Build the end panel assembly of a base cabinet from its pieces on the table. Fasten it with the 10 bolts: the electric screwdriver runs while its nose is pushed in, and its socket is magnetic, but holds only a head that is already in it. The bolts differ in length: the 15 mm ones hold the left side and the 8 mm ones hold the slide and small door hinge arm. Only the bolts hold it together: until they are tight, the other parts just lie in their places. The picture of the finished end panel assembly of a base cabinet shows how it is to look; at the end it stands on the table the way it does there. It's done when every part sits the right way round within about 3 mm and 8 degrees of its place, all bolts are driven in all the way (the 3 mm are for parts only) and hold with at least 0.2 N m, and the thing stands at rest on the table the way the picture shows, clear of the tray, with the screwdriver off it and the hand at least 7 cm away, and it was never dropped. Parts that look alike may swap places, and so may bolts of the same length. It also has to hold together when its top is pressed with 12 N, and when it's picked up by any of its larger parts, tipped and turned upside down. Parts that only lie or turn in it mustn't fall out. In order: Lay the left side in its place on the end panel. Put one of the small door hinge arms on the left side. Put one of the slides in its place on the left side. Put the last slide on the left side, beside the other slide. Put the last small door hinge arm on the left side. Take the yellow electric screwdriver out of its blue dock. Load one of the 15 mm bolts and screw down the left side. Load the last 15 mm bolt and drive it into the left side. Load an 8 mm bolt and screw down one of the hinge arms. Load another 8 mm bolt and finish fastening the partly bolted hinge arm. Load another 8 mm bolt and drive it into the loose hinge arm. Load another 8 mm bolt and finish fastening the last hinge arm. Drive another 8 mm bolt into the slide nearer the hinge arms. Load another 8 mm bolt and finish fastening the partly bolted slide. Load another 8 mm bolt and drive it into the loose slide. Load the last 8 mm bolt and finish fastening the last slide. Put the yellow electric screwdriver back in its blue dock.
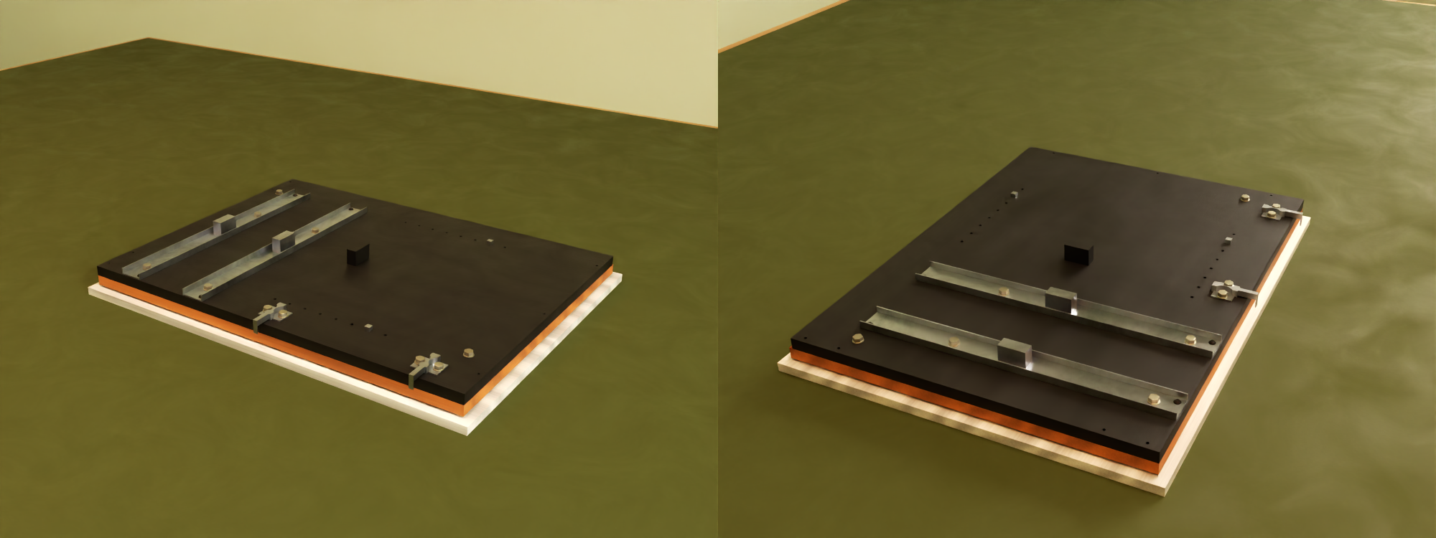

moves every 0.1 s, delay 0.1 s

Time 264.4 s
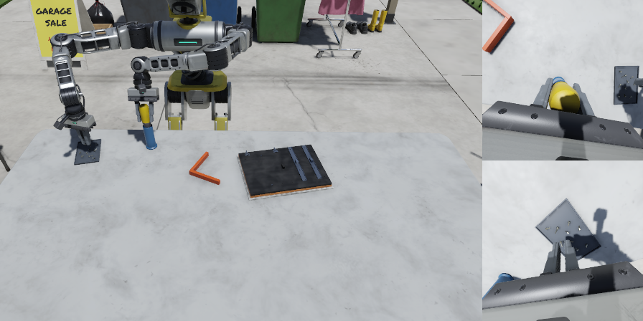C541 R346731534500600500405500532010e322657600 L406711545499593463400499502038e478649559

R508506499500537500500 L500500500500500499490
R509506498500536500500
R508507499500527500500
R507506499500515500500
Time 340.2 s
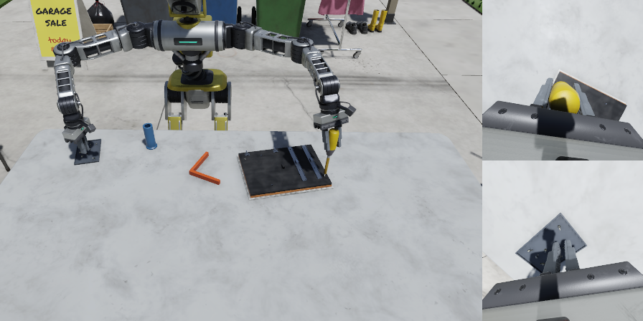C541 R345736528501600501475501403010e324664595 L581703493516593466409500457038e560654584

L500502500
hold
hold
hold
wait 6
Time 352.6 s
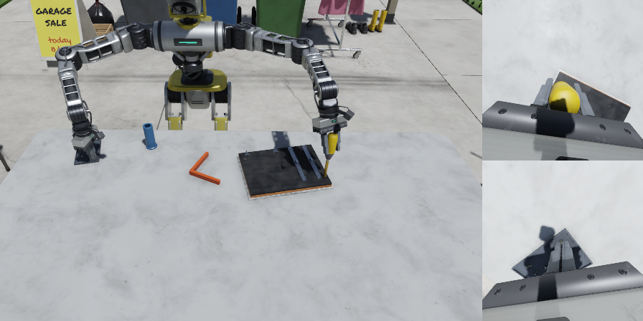C541 R351744527500600500479500402002e327667591 L581707494516592465410500457038e561655584

L501505501
hold
hold
L500505501
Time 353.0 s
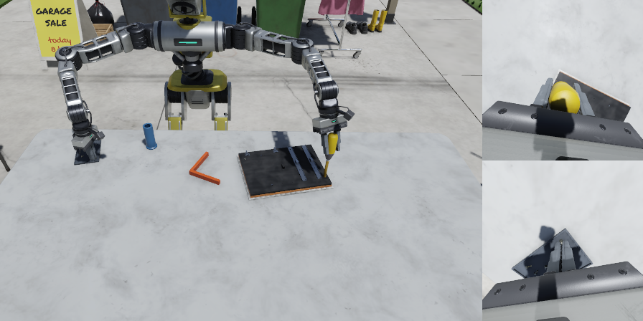C541 R351744527500600500479500402002e327667591 L581707494516592465409499458038e561655584

hold
L500505500
hold
hold
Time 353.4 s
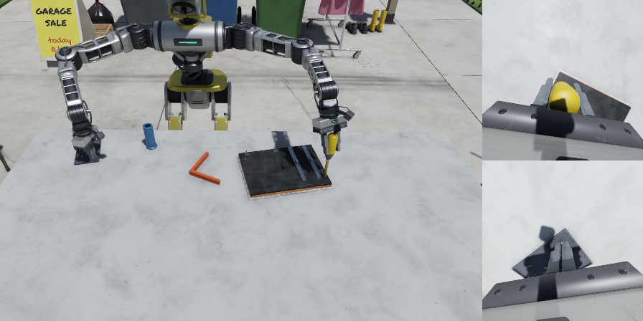C541 R351744527500600500479500402002e327667591 L581707494516592465410500457038e561655584

hold
hold
hold
hold
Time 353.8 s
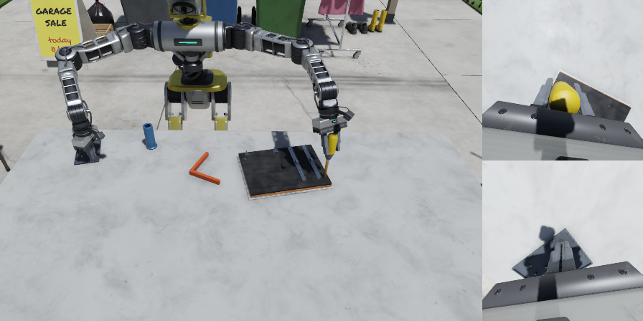C541 R351744527500600500479500402002e327667591 L581707493516592465410500457038e561655584

hold
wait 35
R500500500 L500504501
R500498500 L500503501
R501493499 L500501500
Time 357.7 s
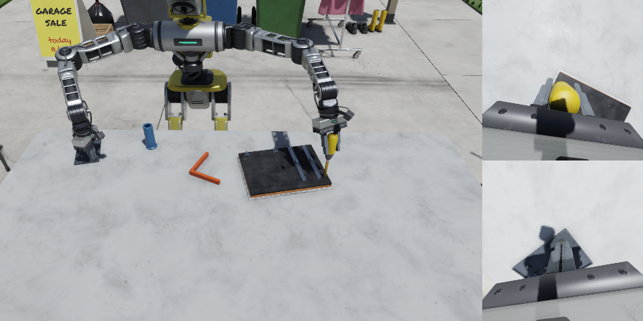C541 R351744528500600501479501402002e327667592 L581707494516592465409500457038e561655584

R504486499501499498500 L499497499
R513481499503496493500 L498491499
R529479499506492484500 L496484500501500500500
R543480500508489476500 L487479502
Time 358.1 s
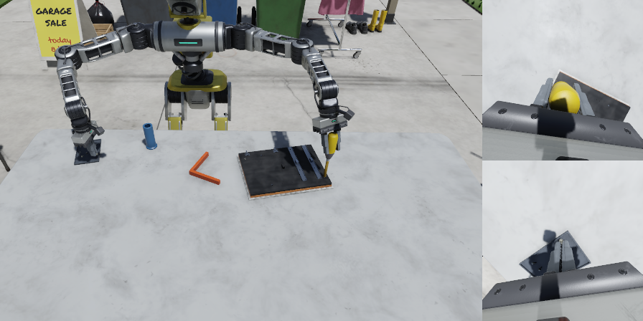C541 R358736527512599506486507401002e327666590 L580704493516593466410500457038e560653583

R552482500509487471500e513504482 L475483505
R557483500509486467500 L463487508
R560484500507486464500 L451488510
R560486501506487463500 L445489511
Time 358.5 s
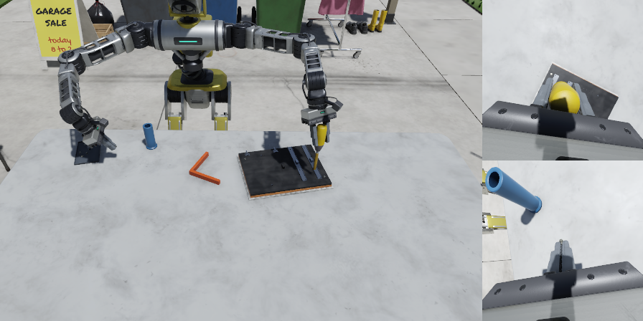C541 R379729527548585523510520403002e332668584 L568698496517593466410501457038e562650586

R557485499504489463500 L446489512
R555486499502491463500 L448490512
R553489500502493464500 L449491512
R550492500501495468500 L448491511
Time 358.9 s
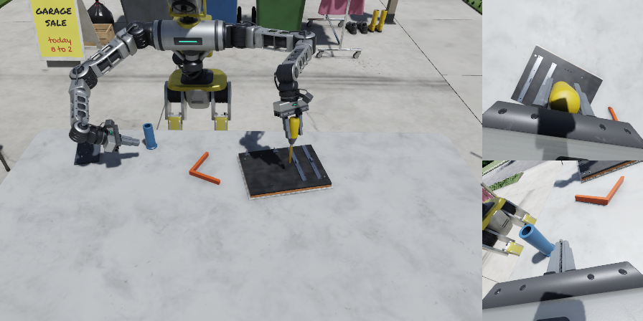C541 R406722527583539538537511408002e347683575 L542694501517593466410501457038e562648586

R546494501500497475500 L448491511
R536497502500499483500 L448490510
R521499502500500492500 L450489510
R508500500500500498500 L451490510
